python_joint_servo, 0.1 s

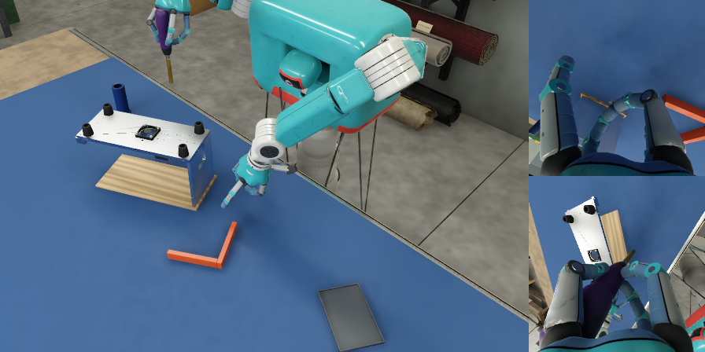R joints 100 69 -50 122 -79 100 111, 407 -201 335, 38 6 -92, -78 55 -29, 23, tips 0 -23 120, 16 0 118, 0 14 118, -20 0 120. L joints 115 49 -127 108 -49 27 142, 447 124 65, 1 -38 -92, -10 92 -38, 0, tips 0 5 110, 75 0 122, 0 -6 111, -75 0 122. Torso joints 349. Base. Camera 1054 800 910, -53 -53 -66, -71 70 1
right.servo_j([1.738, 1.201, -0.874, 2.124, -1.383, 1.738, 1.938])
right.gripper.move(0.023)
right.move_thumb(0.000, -0.023, 0.120)
right.move_index(0.016, 0.000, 0.118)
right.move_middle(0.000, 0.014, 0.118)
right.move_ring(-0.020, 0.000, 0.120)
left.servo_j([2.012, 0.861, -2.211, 1.881, -0.852, 0.470, 2.472])
left.gripper.move(0.000)
left.move_thumb(0.000, 0.005, 0.110)
left.move_index(0.075, 0.000, 0.122)
left.move_middle(0.000, -0.006, 0.111)
left.move_ring(-0.075, 0.000, 0.122)
torso.move(0.349)
base.move(0.000, 0.000, 0.000)

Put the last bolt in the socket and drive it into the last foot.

right.servo_j([1.755, 1.166, -0.881, 2.109, -1.386, 1.744, 1.952])
right.gripper.move(0.008)
right.move_thumb(-0.001, 0.003, 0.103)
right.move_index(-0.003, -0.011, 0.107)
right.move_middle(-0.006, 0.004, 0.113)
right.move_ring(0.011, -0.010, 0.098)
left.servo_j([1.936, 0.975, -2.155, 1.915, -0.780, 0.423, 2.461])
left.move_thumb(0.000, 0.000, 0.107)
left.move_middle(0.000, 0.002, 0.104)
